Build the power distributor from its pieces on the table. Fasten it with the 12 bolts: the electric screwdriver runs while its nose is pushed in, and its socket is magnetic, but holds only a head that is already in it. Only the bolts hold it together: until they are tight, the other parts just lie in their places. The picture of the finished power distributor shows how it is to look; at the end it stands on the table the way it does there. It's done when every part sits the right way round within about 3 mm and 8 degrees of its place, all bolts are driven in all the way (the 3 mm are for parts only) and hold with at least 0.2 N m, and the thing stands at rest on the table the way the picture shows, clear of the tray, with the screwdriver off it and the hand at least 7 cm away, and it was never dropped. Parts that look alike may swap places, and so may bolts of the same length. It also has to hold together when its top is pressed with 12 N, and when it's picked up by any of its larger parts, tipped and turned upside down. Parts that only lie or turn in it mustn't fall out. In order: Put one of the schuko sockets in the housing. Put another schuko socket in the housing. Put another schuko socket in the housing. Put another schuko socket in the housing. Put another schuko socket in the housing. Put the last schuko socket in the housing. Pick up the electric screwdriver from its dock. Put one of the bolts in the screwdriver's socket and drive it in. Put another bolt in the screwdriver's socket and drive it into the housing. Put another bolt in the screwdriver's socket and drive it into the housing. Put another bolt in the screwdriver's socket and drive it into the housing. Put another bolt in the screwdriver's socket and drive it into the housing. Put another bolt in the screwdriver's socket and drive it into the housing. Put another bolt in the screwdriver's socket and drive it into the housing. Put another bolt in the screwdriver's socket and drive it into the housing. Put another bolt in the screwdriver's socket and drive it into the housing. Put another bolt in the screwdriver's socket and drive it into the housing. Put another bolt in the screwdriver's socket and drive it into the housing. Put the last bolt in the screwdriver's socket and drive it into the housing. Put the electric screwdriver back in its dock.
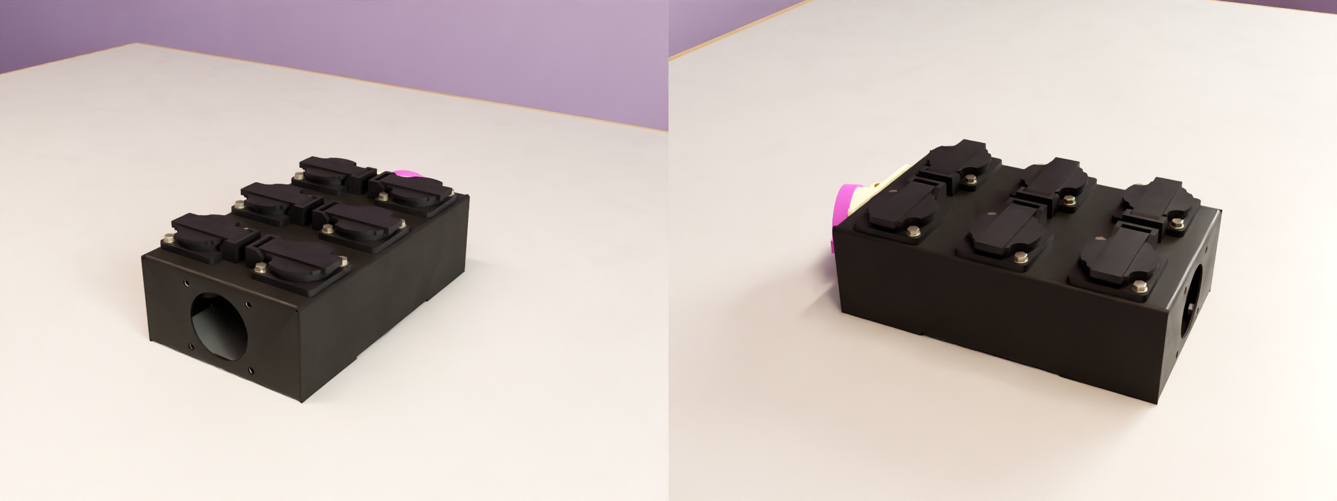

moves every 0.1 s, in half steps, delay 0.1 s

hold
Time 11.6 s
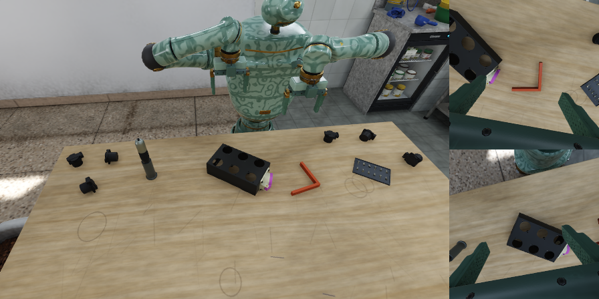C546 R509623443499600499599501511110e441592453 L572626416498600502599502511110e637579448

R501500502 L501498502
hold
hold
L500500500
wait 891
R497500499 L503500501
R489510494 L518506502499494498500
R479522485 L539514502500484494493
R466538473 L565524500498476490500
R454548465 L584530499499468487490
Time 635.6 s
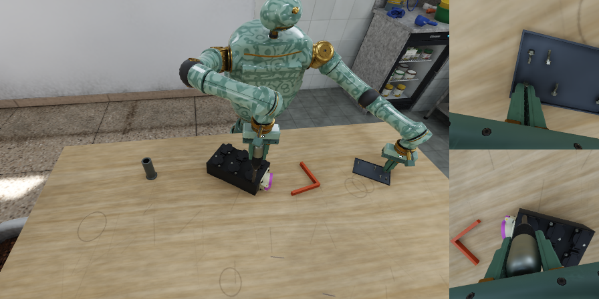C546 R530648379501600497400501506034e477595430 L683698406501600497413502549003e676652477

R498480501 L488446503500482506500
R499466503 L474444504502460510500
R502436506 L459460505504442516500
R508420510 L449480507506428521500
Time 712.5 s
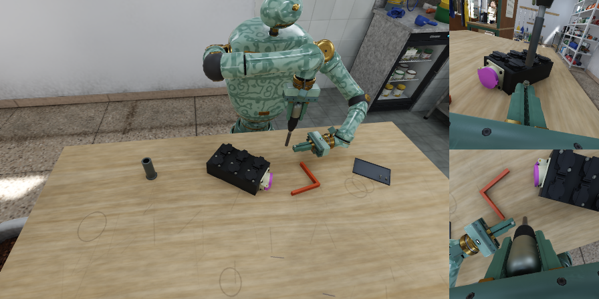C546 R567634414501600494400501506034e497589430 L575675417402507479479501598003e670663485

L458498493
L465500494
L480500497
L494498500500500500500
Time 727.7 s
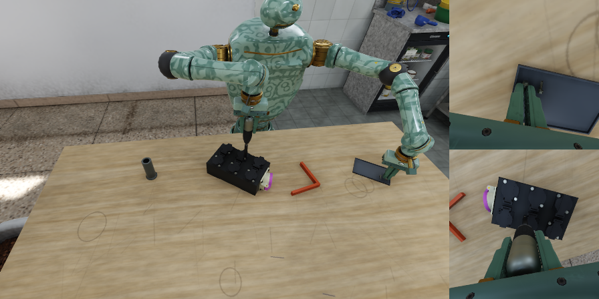C546 R524642407501600494400501506034e459592439 L678698397501600497413502548004e674613462

L499500503
L498500501
L498502501
L498504501
L499508503
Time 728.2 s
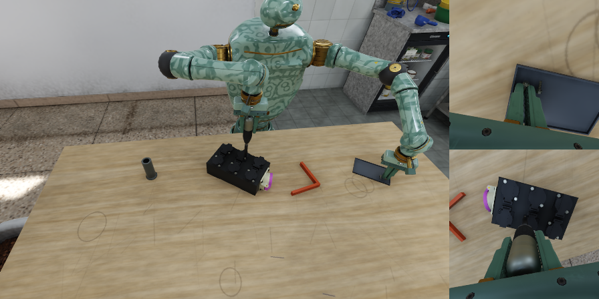C546 R524642407501600494400501506034e459592439 L678698397501600497413502548004e674613462

hold
L501506502
L501504502
hold
hold
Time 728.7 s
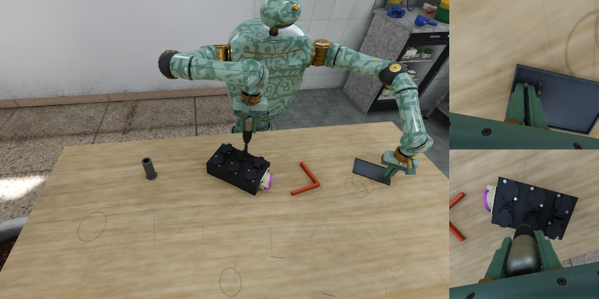C546 R524642407501600494400501506034e459592439 L678698397501600497413502548004e674613462

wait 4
L498504501500500500497
hold
hold
hold
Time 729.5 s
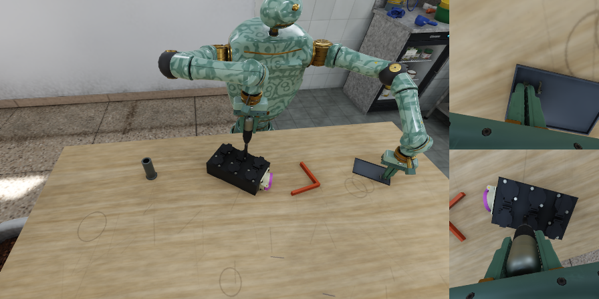C546 R524642407501600494400501506034e459592439 L678698397501600497413502548003e674613462

hold
L501504502500500500506
hold
hold
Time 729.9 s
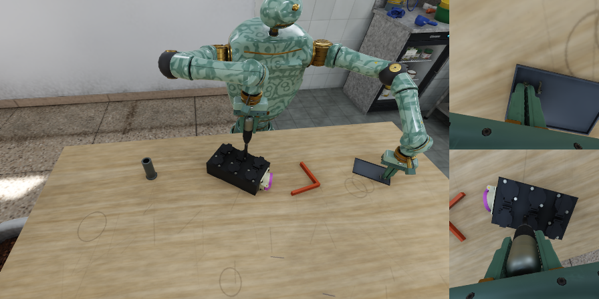C546 R524642407501600494400501506034e459592439 L678698397501600497413502548003e674613462

hold
hold
hold
hold
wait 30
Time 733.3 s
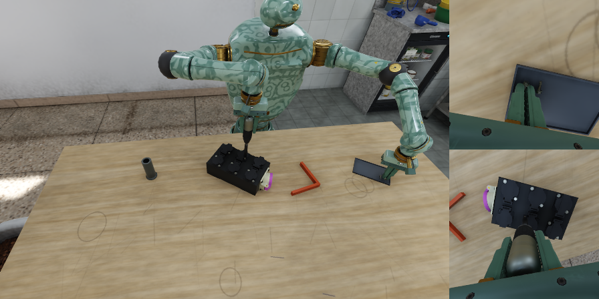C546 R524642407501600494400501506034e459592439 L678698397501600497413502548003e674613462

hold
hold
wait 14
R500500500
R502502499
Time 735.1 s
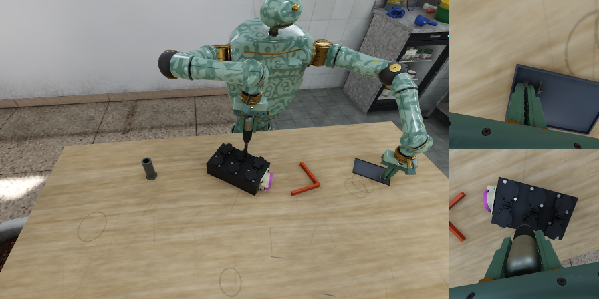C546 R524642406501600494400501506034e459592439 L678698397501600497413502548003e674613462

R502504499
R500506500
R500510500
R500510500
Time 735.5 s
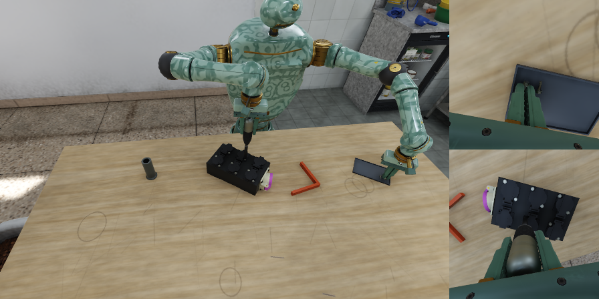C546 R524644406501600494400501506034e459593439 L678698397501600497413502548003e674613462

R501510502
R501508502
R500508500
R500512500
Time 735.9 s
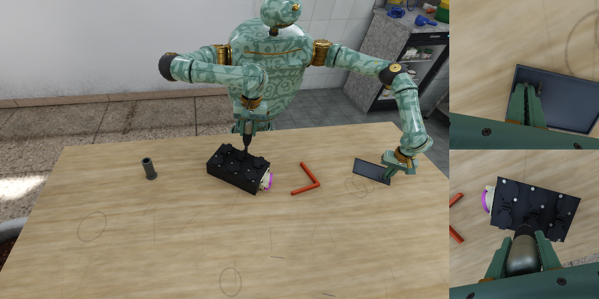C546 R524646406501600494400501506034e459594438 L678698397501600497413502548003e674613462

hold
hold
hold
R500508500
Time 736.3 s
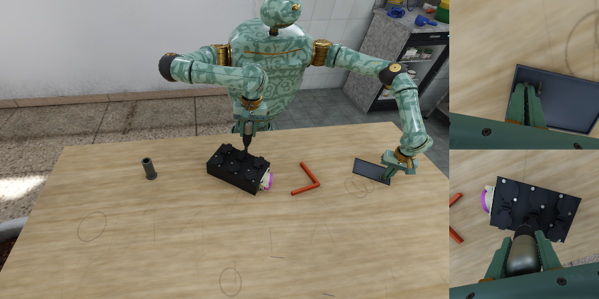C546 R524646406501600494400501506034e459594438 L678698397501600497413502548003e674613462

hold
hold
R500508500
hold
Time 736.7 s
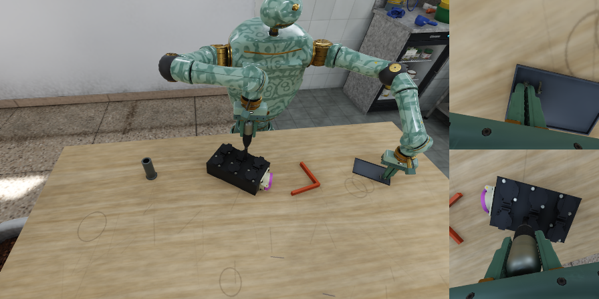C546 R524646406501600494400501506034e459594438 L678698397501600497413503548003e674613462

hold
R501508502
hold
R500508500
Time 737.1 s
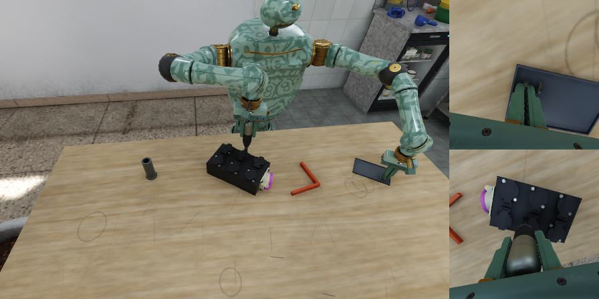C546 R524647406501600494400501506034e459594438 L678698397501600497413503548003e674613462

R500508500
hold
R500508500
R500510500
